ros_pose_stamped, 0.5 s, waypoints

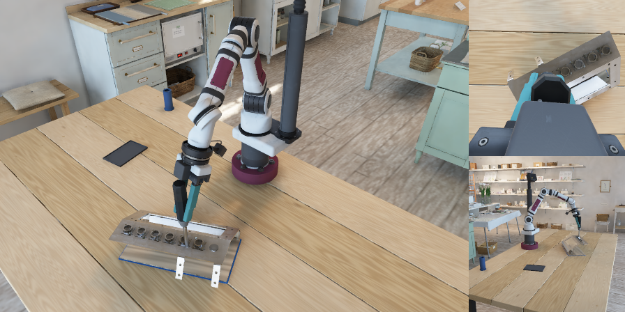R 462 161 229, 35 -2 -94, -7 -100 -1, 28. Camera 838 678 850, -59 -55 -59, -68 73 0
pose: {position: {x: 0.4623, y: 0.1614, z: 0.2292}, orientation: {x: 0.984, y: -0.037, z: 0.176, w: 0.001}}
gripper: {position: 0.0279}

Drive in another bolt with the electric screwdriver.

pose: {position: {x: 0.4453, y: 0.1516, z: 0.2498}, orientation: {x: 0.979, y: -0.038, z: 0.200, w: -0.031}}
gripper: {position: 0.0000}
